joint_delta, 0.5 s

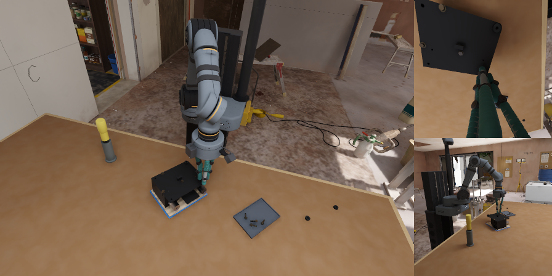R joints 4 -31 15 118 -14 54 82, 486 122 95, 0 0 -100, -94 -35 0, 16. Torso joints 640. Base. Camera 999 224 704, -76 -16 -63, -26 96 8

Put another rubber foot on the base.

R500500501501501497501508 B500500500
